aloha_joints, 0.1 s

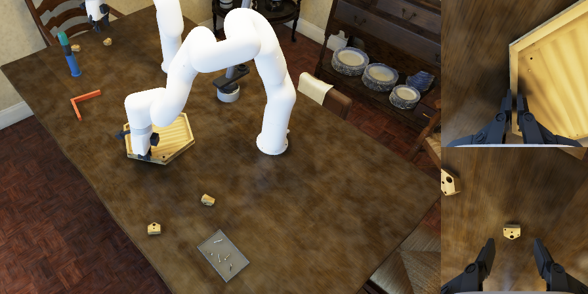R joints -23 6 -47 135 7 40 -7, 205 -736 98, 0 0 -100, -93 -36 0, 62. L joints 34 21 -3 125 2 32 -26, 485 74 37, 3 -2 -100, -82 -57 -2, 7. Camera 828 887 1084, -42 -48 -77, -75 66 0
[0.601, 0.375, -0.058, 2.173, 0.041, 0.560, -0.453, 0.08, -0.410, 0.109, -0.820, 2.363, 0.121, 0.706, -0.118, 0.70]

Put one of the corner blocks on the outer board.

[0.600, 0.375, -0.058, 2.189, 0.043, 0.533, -0.455, 0.00, -0.410, 0.109, -0.820, 2.363, 0.121, 0.707, -0.118, 0.70]
